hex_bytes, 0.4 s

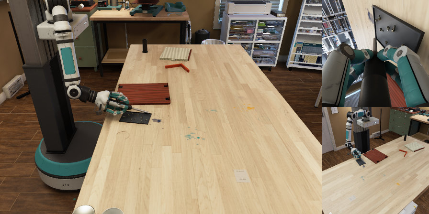R -182 681 1139, 91 40 9, -26 39 88, 25, tips 0 -20 146, 17 -5 146, 12 16 146, -13 18 146, -21 -7 146. Base. Camera 1505, 0 52 86, 100 0 0

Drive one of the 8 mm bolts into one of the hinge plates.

69E73F7C7654A17331EF7800800800800800800800800800800800800800800800800800800
